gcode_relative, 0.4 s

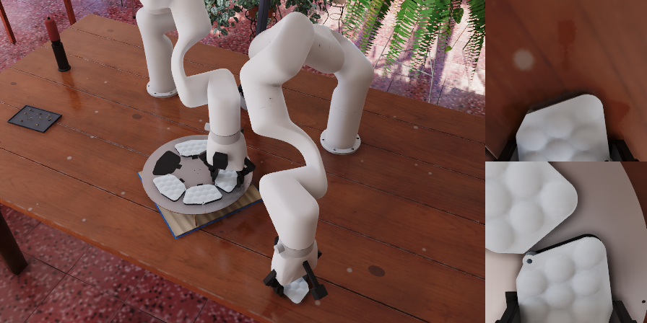R 418 116 80, 0 0 -100, -14 99 0, 64. L 605 384 20, 0 0 -100, 85 -53 0, 66. Camera 1195 552 1015, -64 -32 -70, -44 90 0

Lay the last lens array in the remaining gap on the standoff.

T1 G91 G1 X0.0 Y0.0 Z0.0 A0.0 B0.0 C0.0 S78.1
T2 G91 G1 X0.0 Y0.0 Z0.0 A0.0 B0.0 C0.0 S61.3
